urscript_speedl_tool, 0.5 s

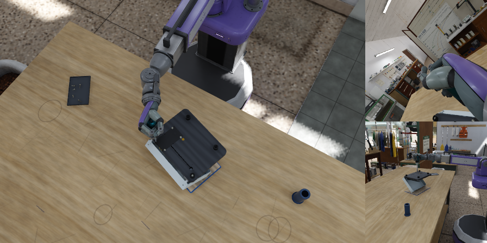R -77 959 357, 67 2 -75, -74 -9 -66, 0, tips 35 65 101, 18 32 74, 6 29 74, -9 26 68, -19 27 69. Base. Camera 1300, -2 92 39, 100 2 0

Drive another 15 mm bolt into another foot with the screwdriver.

speedl(in_tool([0.025, 0.053, -0.124, -0.27, -0.01, -0.13]), a=5)
rq_move(255)
set_thumb([0.001, -0.002, 0.001])
set_index([0.000, 0.000, 0.000])
set_middle([0.000, 0.000, 0.000])
set_ring([0.000, 0.000, 0.000])
set_little([0.000, 0.000, 0.000])
set_base([0.000, 0.000, 0.000])
